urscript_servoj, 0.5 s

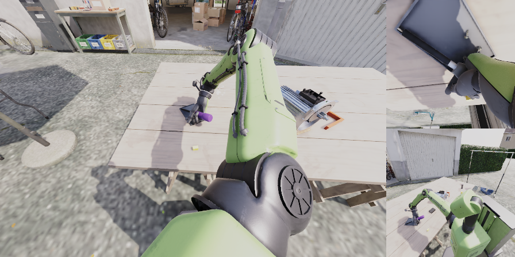R joints -59 122 73 78 -122, 416 -364 43, 3 99 -10, -30 -8 -95, 0, tips 10 57 120, 19 43 118, 5 45 75, -10 36 65. Torso joints 507. Base. Head -48 50. Camera 101 -57 498, 43 -48 -76, -74 -67 0
servoj([-1.0212, 2.1346, 1.2814, 1.3609, -2.1261])
rq_move(255)
set_thumb([0.010, 0.057, 0.120])
set_index([0.019, 0.043, 0.118])
set_middle([0.005, 0.045, 0.075])
set_ring([-0.010, 0.036, 0.065])
set_torso([0.507])
set_base([0.000, 0.000, 0.0000])
set_head([-0.8376, 0.8710])

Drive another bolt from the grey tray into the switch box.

servoj([-0.9967, 2.0933, 1.2981, 1.3718, -2.1354])
set_thumb([0.019, 0.082, 0.106])
set_index([0.021, 0.033, 0.111])
set_middle([0.006, 0.045, 0.072])
set_ring([-0.009, 0.037, 0.061])
set_base([0.000, 0.000, -0.0008])
set_head([-0.8361, 0.8719])
